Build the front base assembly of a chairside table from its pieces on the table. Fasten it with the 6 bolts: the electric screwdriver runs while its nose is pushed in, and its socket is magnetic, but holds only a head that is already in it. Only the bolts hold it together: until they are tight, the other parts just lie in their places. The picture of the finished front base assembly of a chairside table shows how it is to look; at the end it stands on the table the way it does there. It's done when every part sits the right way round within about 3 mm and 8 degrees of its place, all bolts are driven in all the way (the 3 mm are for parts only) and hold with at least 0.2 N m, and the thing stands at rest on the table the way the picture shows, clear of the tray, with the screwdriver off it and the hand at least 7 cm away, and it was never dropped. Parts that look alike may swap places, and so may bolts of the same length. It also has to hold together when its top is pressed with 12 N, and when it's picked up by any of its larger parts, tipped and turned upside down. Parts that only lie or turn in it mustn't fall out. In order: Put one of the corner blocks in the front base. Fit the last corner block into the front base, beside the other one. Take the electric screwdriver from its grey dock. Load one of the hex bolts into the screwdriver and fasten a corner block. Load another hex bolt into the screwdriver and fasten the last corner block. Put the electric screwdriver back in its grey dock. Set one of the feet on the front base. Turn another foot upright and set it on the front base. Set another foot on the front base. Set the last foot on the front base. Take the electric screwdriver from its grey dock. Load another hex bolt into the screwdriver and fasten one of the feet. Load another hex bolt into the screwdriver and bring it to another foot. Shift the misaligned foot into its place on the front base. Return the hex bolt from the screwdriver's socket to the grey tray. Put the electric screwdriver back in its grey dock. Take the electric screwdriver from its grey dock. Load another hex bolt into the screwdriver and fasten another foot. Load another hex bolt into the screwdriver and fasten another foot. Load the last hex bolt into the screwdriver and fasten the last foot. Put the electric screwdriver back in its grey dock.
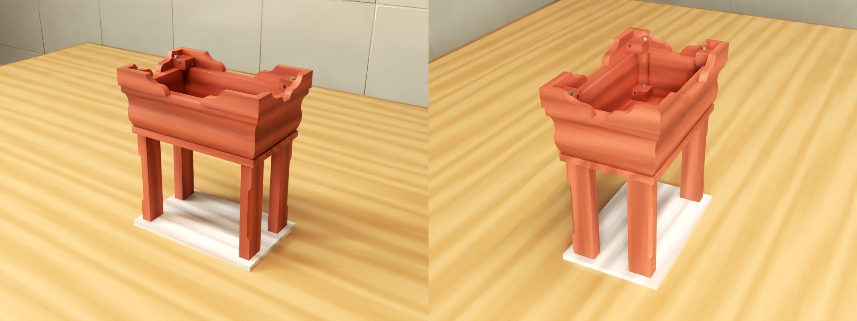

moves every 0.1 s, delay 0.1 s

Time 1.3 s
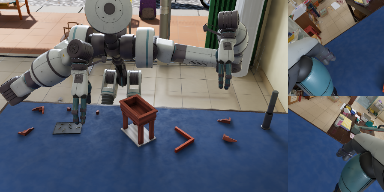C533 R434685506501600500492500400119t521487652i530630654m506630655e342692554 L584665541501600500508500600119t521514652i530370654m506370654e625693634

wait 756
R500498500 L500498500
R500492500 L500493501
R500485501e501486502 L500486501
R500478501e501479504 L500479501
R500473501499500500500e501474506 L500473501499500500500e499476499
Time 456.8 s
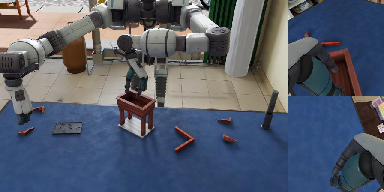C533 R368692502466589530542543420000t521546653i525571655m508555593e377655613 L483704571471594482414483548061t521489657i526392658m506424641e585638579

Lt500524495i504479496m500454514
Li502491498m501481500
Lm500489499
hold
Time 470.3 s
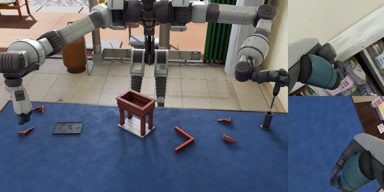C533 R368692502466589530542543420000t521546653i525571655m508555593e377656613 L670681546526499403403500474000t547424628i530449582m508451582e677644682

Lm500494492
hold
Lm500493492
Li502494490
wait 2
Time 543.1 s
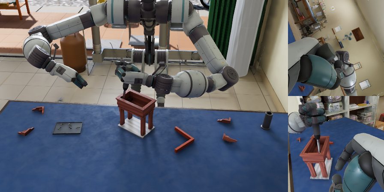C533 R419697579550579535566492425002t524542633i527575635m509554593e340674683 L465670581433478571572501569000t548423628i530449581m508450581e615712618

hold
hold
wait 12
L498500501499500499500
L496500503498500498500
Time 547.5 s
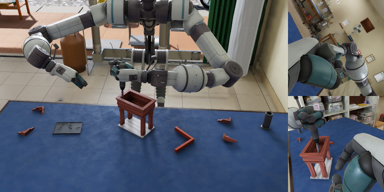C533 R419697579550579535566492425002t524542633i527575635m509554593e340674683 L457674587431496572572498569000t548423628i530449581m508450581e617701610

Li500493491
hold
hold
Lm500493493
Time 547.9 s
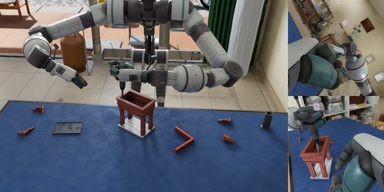C533 R419697579550579535566492425002t524542633i527575635m509554593e340674683 L457674587431496572572498569000t548423628i530448581m508450581e617701610

hold
hold
Lm500494492
Li501494491
hold
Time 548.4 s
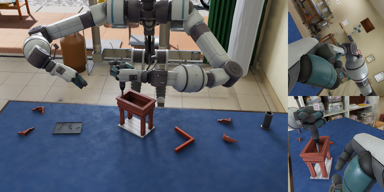C533 R419697579550579535566492425002t524542633i527575635m509554593e340674683 L457674587431496572572498569000t548423628i530448581m507449581e617701610

hold
hold
hold
hold
Li501494491
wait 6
Lm500495492
hold
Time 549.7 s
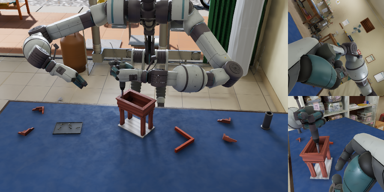C533 R419697579550579535566492425002t524542633i527575635m509554593e340674683 L457674587431496572572498569000t548423628i530448581m507450581e617701610

hold
hold
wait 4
Lm501495492
L501500499500500500500
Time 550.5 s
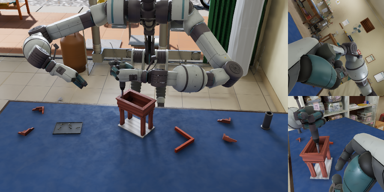C533 R419697579550579535566492425002t524542633i527575635m509554593e340674683 L457674587431496572572498569000t548423628i530449581m507450581e617701610

L501501499500500501500
L500501500i501494491
L499502501500500500500
L498503501m500494492
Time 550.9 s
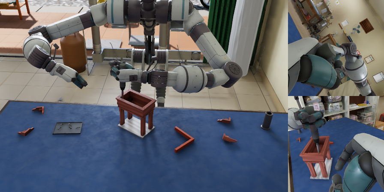C533 R419697579550579535566492425002t524542633i527575635m509554593e340674683 L457674586431496572572499569000t548423628i530449581m508450581e616702611

L498504501
L499505501
L499505501
L500505501m499494492
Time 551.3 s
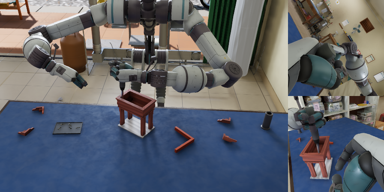C533 R419697579550579535566492425002t524542633i527575635m509554593e340674683 L457675587431497572572499569000t548423628i530449581m508450581e616702610

L500505500
hold
hold
hold
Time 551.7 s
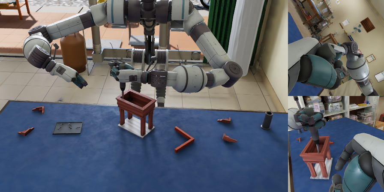C533 R419697579550579535566492425002t524542633i527575635m509554593e340674683 L457676587430497572572499570000t548423628i530448581m507450581e617701610

L499504501
hold
L499504500
hold
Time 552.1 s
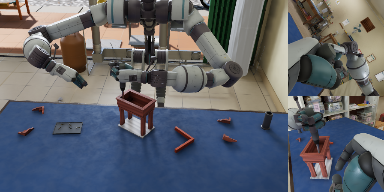C533 R419697579550579535566492425002t524542633i527575635m509554593e340674683 L457676587430498572572499570000t548423628i530448581m507450581e617701610

hold
hold
L500504500m500494492
hold
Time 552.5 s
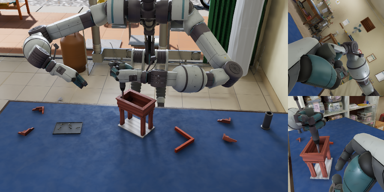C533 R419697579550579535566492425002t524542633i527575635m509554593e340674683 L457676587430498572572499570000t548423628i530448581m507450581e617701610

hold
hold
hold
hold
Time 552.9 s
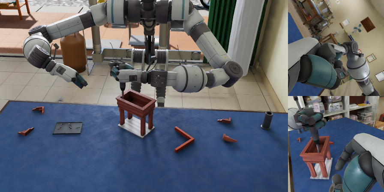C533 R419697579550579535566492425002t524542633i527575635m509554593e340674683 L457676587430498572572499570000t548423628i530449581m508450581e617701610

L499504500
hold
L499505500
hold
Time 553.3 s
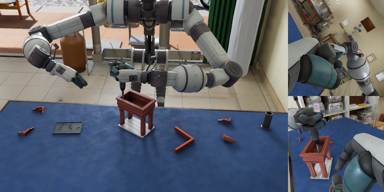C533 R419697579550579535566492425002t524542633i527575635m509554593e340674683 L457676587430498572572499570000t548423628i530448581m508450581e617701610

hold
L500501499501500501500
L500501499502500501500
L500501499
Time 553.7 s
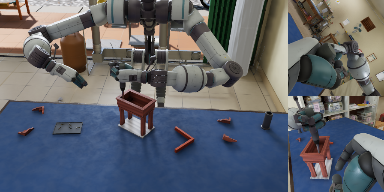C533 R419697579550579535566492425002t524542633i527575635m509554593e340674683 L457676587430500572572499570000t548423628i530449581m508450581e617700610

hold
hold
Li500494491
hold
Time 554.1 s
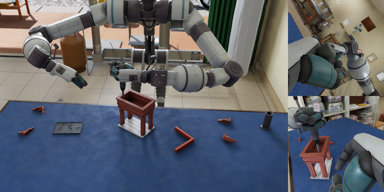C533 R419697579550579535566492425002t524542633i527575635m509554593e340674683 L457676587430499572572499570000t548423628i530449581m508450581e617700610

hold
hold
hold
hold
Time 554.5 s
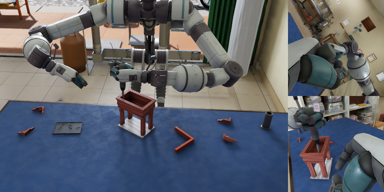C533 R419697579550579535566492425002t524542633i527575635m509554593e340674683 L457676587430499572572499570000t548423628i530448581m508450581e617700610

L500502499503501502500
L500501499
L500500499502500502500
L501499499
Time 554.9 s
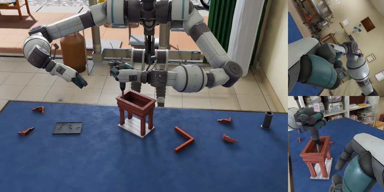C533 R419697579550579535566492425002t524542633i527575635m509554593e340674683 L457675587431497572572498569000t548423628i530448581m507450581e616701610

L502499499
L502498498
Li501494491
hold
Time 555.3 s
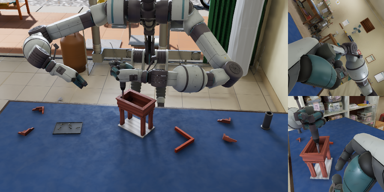C533 R419697579550579535566492425002t524542633i527575635m509554593e340674683 L458675586431496572572498569000t548423628i530448581m507450581e617702611

hold
hold
hold
Lm501494493
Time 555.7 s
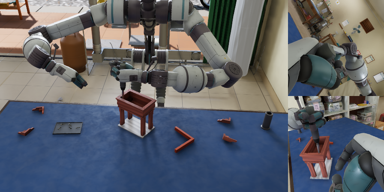C533 R419697579550579535566492425002t524542633i527575635m509554593e340674683 L458675586431495572572499569000t548423628i530449581m507450581e616702611

hold
hold
hold
hold
hold
Lm500494492
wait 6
Lm499495492
hold
hold
Lm500494493
hold
Li501494491
hold
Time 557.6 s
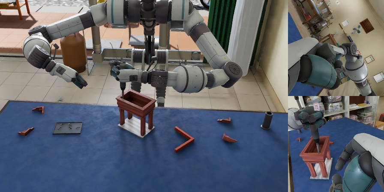C533 R419697579550579535566492425002t524542633i527575635m509554593e340674683 L458675586431495572572499569000t548423628i530449581m508450581e616702611

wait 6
Lm501494493
hold
hold
hold
hold
Lm500495492
hold
hold
hold
L500500501
L499501502
L498502502m500494493
L498503502
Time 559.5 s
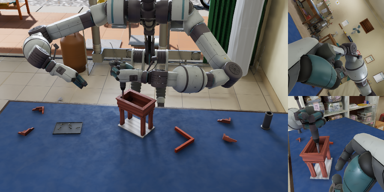C533 R419697579550579535566492425002t524542633i527575635m509554593e340674683 L457675586431496572572499569000t548423628i530449581m508450580e616702611

hold
L499504501m499494493
L499505501
L499506502
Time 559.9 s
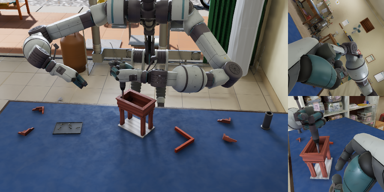C533 R419697579550579535566492425002t524542633i527575635m509554593e340674683 L457675587431497572572499569000t548423628i530448581m507450581e616702611

hold
L499505501
hold
hold
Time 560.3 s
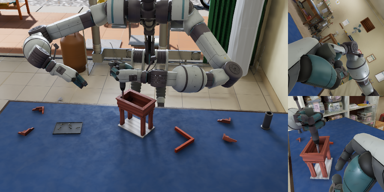C533 R419697579550579535566492425002t524542633i527575635m509554593e340674683 L457676587430498572572499570000t548423628i530448581m507450581e616702610

Lm500495492
hold
hold
L500505500
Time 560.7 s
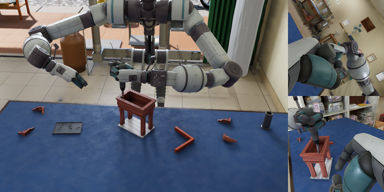C533 R419697579550579535566492425002t524542633i527575635m509554593e340674683 L457676587430498572572499570000t548423628i530448581m507450581e616701610

hold
hold
hold
hold
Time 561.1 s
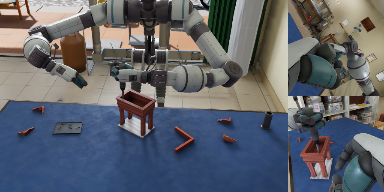C533 R419697579550579535566492425002t524542633i527575635m509554593e340674683 L457676587430499572572499570000t548423628i530448581m508450581e617701610

hold
L500505500
hold
hold
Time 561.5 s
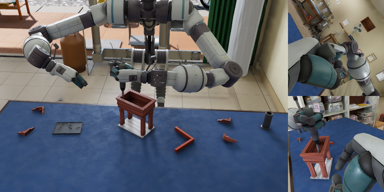C533 R419697579550579535566492425002t524542633i527575635m509554593e340674683 L457676587430499572572499570000t548423628i530448581m508450581e617701610

L500500499500500500500
hold
L500501499
Lm500494493
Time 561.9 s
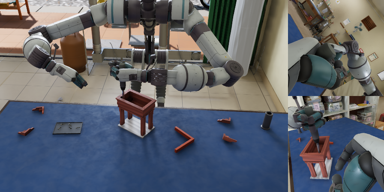C533 R419697579550579535566492425002t524542633i527575635m509554593e340674683 L457676587430501572572499570000t548423628i530449581m507450581e617700610

hold
hold
hold
hold
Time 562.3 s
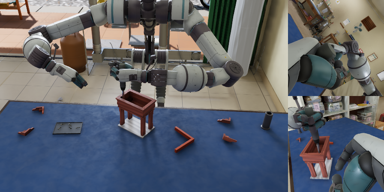C533 R419697579550579535566492425002t524542633i527575635m509554593e340674683 L457676587430500572572499570000t548423628i530448581m508450581e617700610

hold
hold
hold
hold
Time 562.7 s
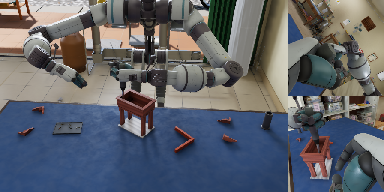C533 R419697579550579535566492425002t524542633i527575635m509554593e340674683 L457676587430500572572499570000t548423628i530448581m508450581e617700610

L500500500
L501499499
L501498499
L502498499i500494491m500495492
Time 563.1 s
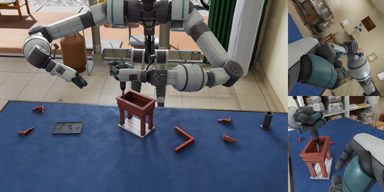C533 R419697579550579535566492425002t524542633i527575635m509554593e340674683 L457675587430500572572499570000t548423628i530448581m508450581e617700610

L502496499
L502496498
hold
L500499500
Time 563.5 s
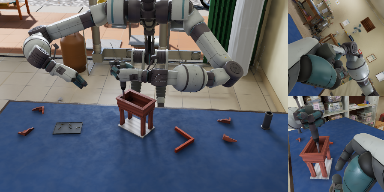C533 R419697579550579535566492425002t524542633i527575635m509554593e340674683 L458674586430498572572499570000t548423628i530448581m508450581e617701610

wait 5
Li501494491
hold
hold
hold
hold
Lm501494493
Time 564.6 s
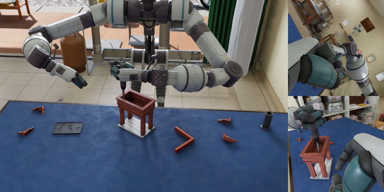C533 R419697579550579535566492425002t524542633i527575635m509554593e340674683 L458674586430498572572499570000t548423628i530448581m508450581e617701610

hold
hold
hold
hold
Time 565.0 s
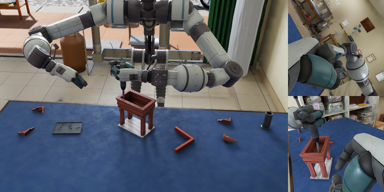C533 R419697579550579535566492425002t524542633i527575635m509554593e340674683 L458674586430498572572499570000t548423628i530448581m508450581e617701610

Lm500494492
hold
hold
Lm500494492
hold
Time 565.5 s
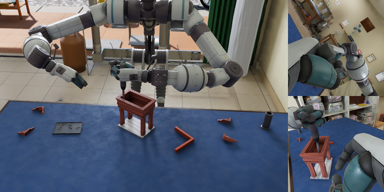C533 R419697579550579535566492425002t524542633i527575635m509554593e340674683 L458674586430498572572499570000t548423628i530448581m508450581e617701610

hold
hold
Lm499494492
hold
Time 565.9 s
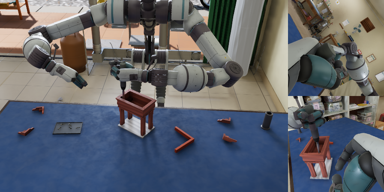C533 R419697579550579535566492425002t524542633i527575635m509554593e340674683 L458674586430498572572499570000t548423628i530448581m508450581e617701610

hold
hold
hold
Lm500494492
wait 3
Lm501494492
hold
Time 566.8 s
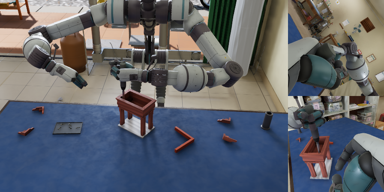C533 R419697579550579535566492425002t524542633i527575635m509554593e340674683 L458674586430498572572499570000t548423628i530448581m507450581e617701610

hold
Li501494491
hold
hold
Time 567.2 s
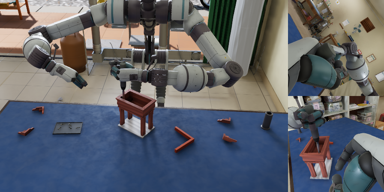C533 R419697579550579535566492425002t524542633i527575635m509554593e340674683 L458674586430498572572499570000t548423628i530448581m508450581e617701610

Lm500494492
hold
L500500500
L500501501
L499502501
